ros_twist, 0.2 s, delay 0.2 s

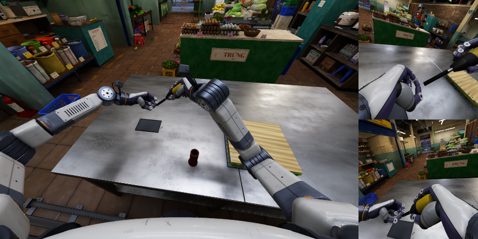R 557 31 288, 26 71 -66, 96 -23 13, 27, tips 16 24 124, 24 65 125, 6 67 125, -10 43 56, -22 42 51. L 589 120 180, -28 -77 -57, -94 34 0, 0, tips 18 -42 106, 19 -52 107, 7 -44 65, -10 -42 58, -21 -41 52. Base. Head 0 48. Camera 129 0 597, 67 0 -74, 0 -100 0

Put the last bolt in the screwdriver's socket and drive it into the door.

right_twist: {linear: {x: 0.000, y: 0.000, z: 0.000}, angular: {x: 0.00, y: 0.00, z: 0.00}}
right_gripper: {position: 0.012}
right_thumb: {thumb_x: -0.005, thumb_y: 0.000, thumb_z: 0.000}
right_index: {index_x: 0.000, index_y: 0.000, index_z: 0.000}
right_middle: {middle_x: 0.000, middle_y: 0.000, middle_z: 0.000}
right_ring: {ring_x: 0.000, ring_y: 0.000, ring_z: 0.000}
right_little: {little_x: 0.000, little_y: 0.000, little_z: 0.000}
left_twist: {linear: {x: 0.000, y: 0.000, z: 0.000}, angular: {x: 0.00, y: 0.00, z: 0.00}}
left_gripper: {position: 0.000}
left_thumb: {thumb_x: 0.000, thumb_y: 0.000, thumb_z: 0.000}
left_index: {index_x: 0.000, index_y: 0.000, index_z: 0.000}
left_middle: {middle_x: 0.000, middle_y: 0.000, middle_z: 0.000}
left_ring: {ring_x: 0.000, ring_y: 0.000, ring_z: 0.000}
left_little: {little_x: 0.000, little_y: 0.000, little_z: 0.000}
cmd_vel: {linear: {x: 0.000, y: 0.000}, angular: {z: 0.00}}
head: {pan: 0.00, tilt: 0.00}
